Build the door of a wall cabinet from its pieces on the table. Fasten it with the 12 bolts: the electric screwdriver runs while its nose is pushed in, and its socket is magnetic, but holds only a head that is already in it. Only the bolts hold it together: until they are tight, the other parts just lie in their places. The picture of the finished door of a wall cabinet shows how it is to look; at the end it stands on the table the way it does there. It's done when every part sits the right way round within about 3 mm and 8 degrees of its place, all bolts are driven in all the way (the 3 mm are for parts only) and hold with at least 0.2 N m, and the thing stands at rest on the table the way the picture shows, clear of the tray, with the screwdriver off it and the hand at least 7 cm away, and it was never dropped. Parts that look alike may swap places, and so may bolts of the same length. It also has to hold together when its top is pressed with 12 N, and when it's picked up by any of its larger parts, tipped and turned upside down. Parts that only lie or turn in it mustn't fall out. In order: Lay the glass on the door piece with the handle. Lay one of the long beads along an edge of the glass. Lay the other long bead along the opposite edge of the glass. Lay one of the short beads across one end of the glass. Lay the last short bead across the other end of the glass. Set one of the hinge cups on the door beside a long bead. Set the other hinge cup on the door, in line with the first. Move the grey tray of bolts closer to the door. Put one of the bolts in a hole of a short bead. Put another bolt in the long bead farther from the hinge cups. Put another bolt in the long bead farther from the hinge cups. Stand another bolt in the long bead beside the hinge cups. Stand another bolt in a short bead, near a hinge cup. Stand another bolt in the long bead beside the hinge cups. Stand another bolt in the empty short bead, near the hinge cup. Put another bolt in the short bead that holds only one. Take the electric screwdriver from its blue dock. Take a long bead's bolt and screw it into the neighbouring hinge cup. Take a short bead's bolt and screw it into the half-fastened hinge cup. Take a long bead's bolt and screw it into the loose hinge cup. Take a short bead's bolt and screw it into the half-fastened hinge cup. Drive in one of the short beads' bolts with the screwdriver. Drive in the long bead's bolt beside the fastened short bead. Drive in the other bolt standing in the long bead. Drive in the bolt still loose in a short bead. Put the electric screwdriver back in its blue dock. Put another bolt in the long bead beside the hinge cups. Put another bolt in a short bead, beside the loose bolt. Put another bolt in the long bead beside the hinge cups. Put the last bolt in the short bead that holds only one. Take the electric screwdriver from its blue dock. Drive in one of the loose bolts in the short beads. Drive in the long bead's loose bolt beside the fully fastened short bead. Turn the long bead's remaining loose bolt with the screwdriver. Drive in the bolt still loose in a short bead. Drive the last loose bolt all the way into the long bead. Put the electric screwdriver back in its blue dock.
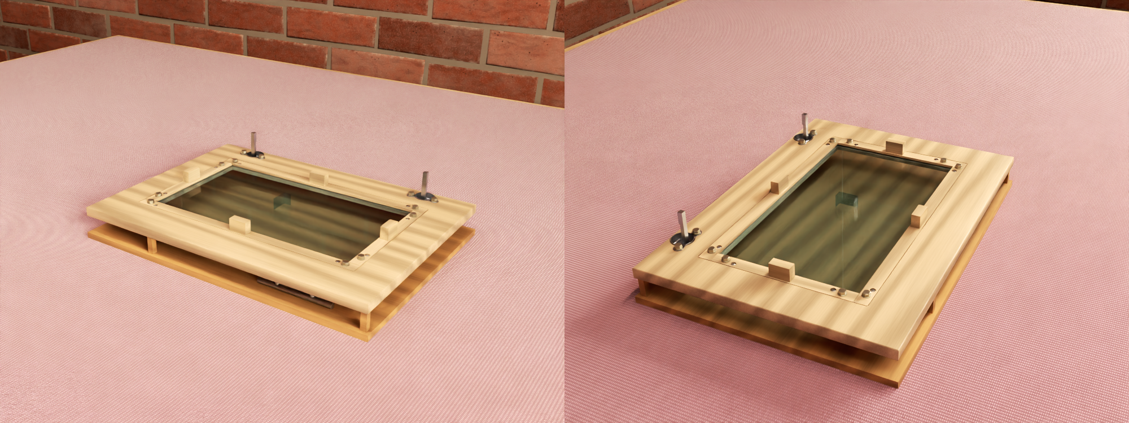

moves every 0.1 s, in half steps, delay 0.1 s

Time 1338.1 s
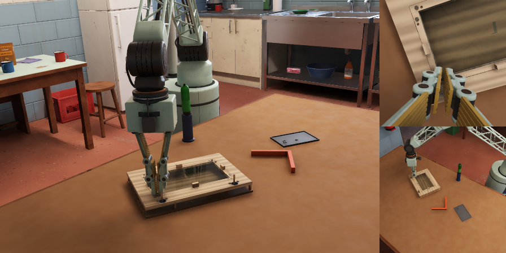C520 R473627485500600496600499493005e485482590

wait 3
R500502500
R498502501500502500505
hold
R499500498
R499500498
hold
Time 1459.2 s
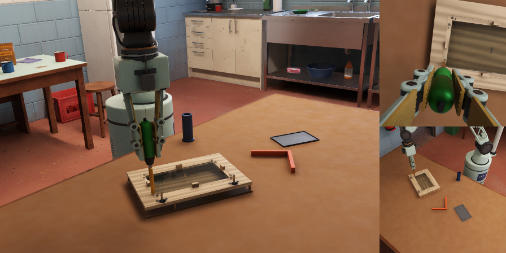C520 R469600485501600499594500535031e458439577

R502504501
R501502498
R499498498
R498498499
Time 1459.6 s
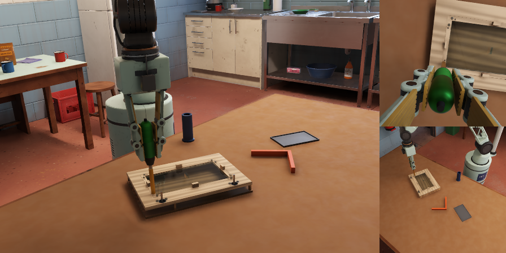C520 R469601485500600500594500535031e458440576

R498496501
hold
R501496502
hold
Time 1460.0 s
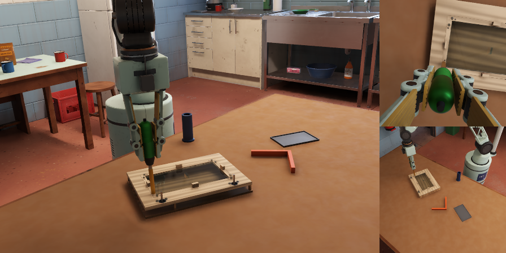C520 R469601485501600499594500535031e458439576

hold
hold
hold
hold
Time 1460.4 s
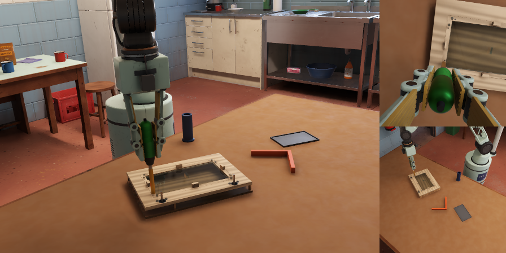C520 R469601485501600499594500535031e458439576

hold
hold
R500500500
R498502501
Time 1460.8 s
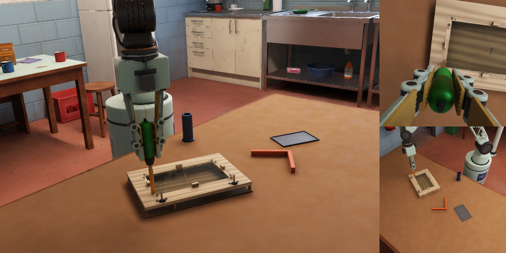C520 R469601485501600499594500535031e458439576

R499502502
hold
R502500499
R503500497
